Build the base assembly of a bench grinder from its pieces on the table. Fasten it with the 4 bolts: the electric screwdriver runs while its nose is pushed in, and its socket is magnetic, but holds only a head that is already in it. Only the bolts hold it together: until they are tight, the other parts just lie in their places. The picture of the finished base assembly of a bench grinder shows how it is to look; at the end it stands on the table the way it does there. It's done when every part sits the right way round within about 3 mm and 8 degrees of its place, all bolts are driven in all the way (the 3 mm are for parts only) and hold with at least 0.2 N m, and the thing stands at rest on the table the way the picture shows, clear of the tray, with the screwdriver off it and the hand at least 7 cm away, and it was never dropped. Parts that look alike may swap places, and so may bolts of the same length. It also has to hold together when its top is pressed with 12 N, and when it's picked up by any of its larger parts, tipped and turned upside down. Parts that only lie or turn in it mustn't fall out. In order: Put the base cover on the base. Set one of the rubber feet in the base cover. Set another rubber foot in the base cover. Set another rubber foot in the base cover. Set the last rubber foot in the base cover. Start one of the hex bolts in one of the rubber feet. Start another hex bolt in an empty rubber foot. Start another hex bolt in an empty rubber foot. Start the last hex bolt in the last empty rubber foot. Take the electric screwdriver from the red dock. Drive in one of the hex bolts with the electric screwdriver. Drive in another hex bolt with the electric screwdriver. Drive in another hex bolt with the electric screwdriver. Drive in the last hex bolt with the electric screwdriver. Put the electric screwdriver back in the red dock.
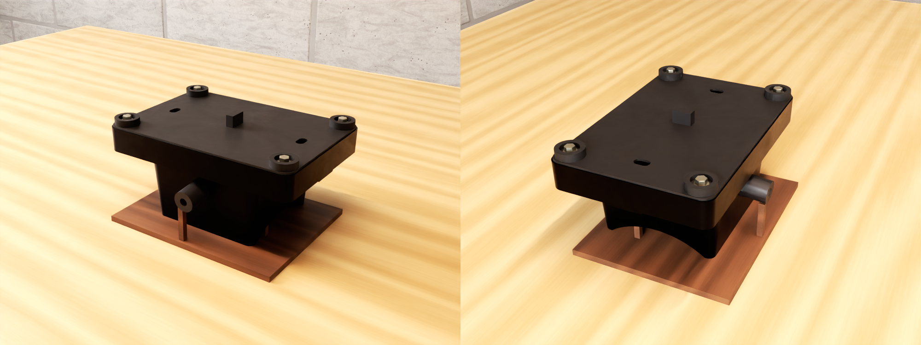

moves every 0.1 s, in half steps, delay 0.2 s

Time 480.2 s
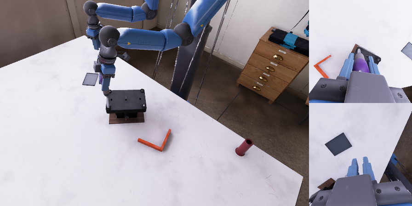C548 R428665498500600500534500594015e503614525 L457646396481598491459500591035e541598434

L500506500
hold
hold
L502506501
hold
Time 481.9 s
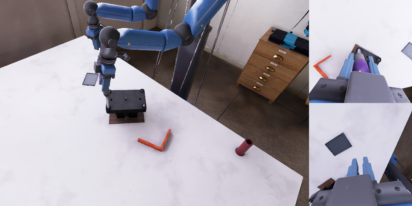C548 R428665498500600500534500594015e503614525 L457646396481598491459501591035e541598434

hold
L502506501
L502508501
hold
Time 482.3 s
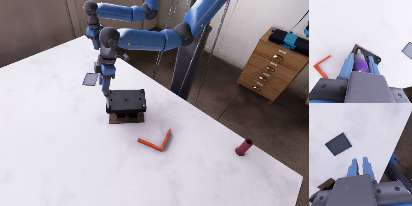C548 R428665498500600500534500594015e503614525 L457647396481598491459501591035e541598434

hold
hold
hold
L500508500
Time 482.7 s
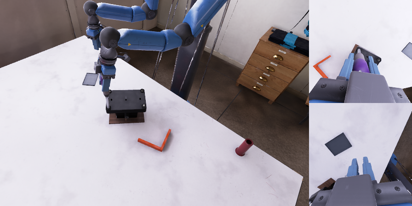C548 R428665498500600500534500594015e503614525 L457647396481598491459501591035e541598434

hold
hold
hold
hold
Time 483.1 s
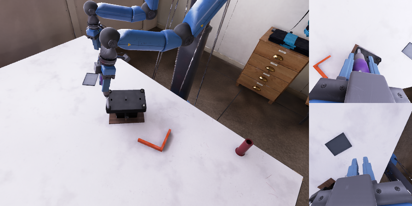C548 R428665498500600500534500594015e503614525 L457647396481598491459501591035e541598434

L500508500
hold
hold
hold
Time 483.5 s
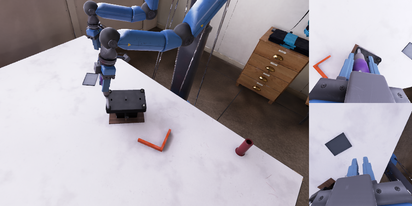C548 R428665498500600500534500594015e503614525 L457647396481598491459501591035e541598434

hold
hold
hold
hold
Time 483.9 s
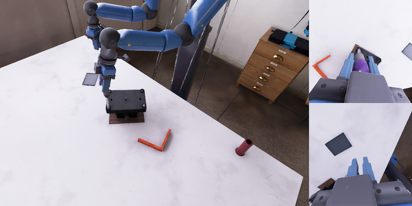C548 R428665498500600500534500594015e503614525 L457647396481598491458500591035e541598434

hold
hold
hold
hold
hold
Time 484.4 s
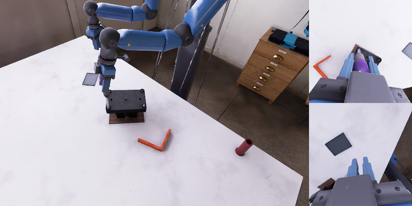C548 R428665498500600500534500594015e503614525 L457647396481598491459501591035e541598434

hold
hold
hold
hold
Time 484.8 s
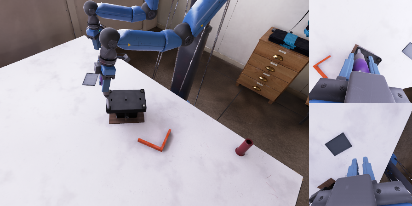C548 R428665498500600500534500594015e503614525 L457647396481598491459501591035e541598434

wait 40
L500504500
L500494500
L504482500
L518466499502498501500
L538452499500496500500
L565466501500494500500
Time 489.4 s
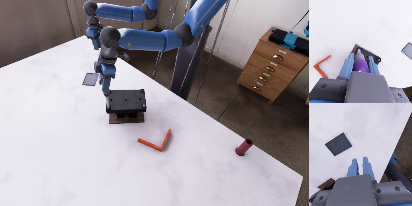C548 R428665498501600500534499594015e503614525 L458645396480598491458500591035e541598434

L587486502500492500500
L594496505500492500500
L593496509500492500500
L587492511501492498500
